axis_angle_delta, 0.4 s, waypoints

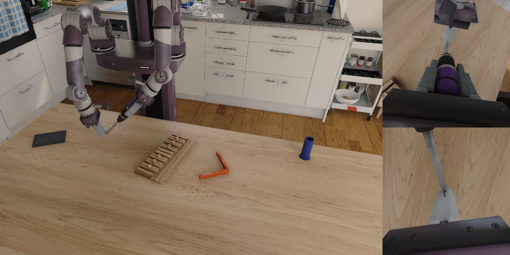R 459 -36 87, -10 28 -95, 94 34 0, 2. L 415 90 198, 24 -66 -71, -94 -34 0, 36. Base. Camera 1396 602 876, -79 -19 -58, -23 97 0

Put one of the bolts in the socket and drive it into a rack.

right position: 0.5 0.0 0.3; rotation: 0.75 0.66 0.07 0.3; gripper: 0.0
left position: 0.1 0.0 0.0; rotation: -0.07 -0.71 0.70 0.4; gripper: 2.6
base: 0.0 0.0 0.0
